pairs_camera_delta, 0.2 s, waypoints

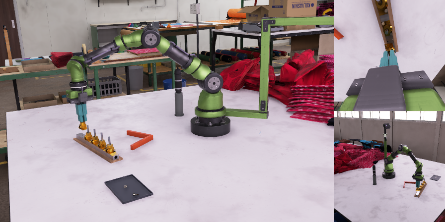R -344 30 1502, 5 96 29, -82 20 -53, 6. Camera 540, -4 -96 -29

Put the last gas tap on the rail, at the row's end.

position x=-3 y=+19 z=+1 rotation rx=-0.2 ry=-2.7 rz=-0.6 grip=-6
